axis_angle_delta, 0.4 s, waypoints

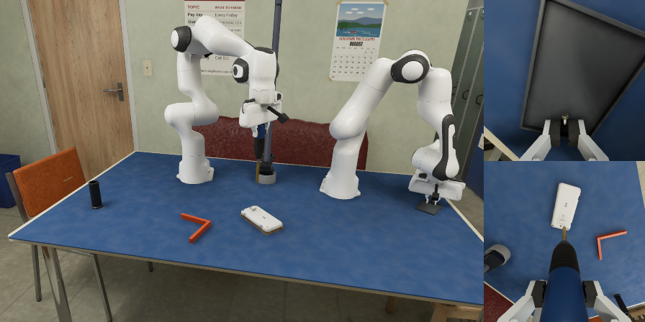R 382 3 363, 1 0 -100, 87 -50 1, 37. L 93 751 16, 0 0 -100, -32 -95 0, 8. Camera 1489 128 681, -92 -16 -36, -18 98 2

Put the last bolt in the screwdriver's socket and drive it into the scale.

right position: 0.0 0.0 0.1; gripper: 2.7
left position: 0.1 0.0 0.0; gripper: 0.4
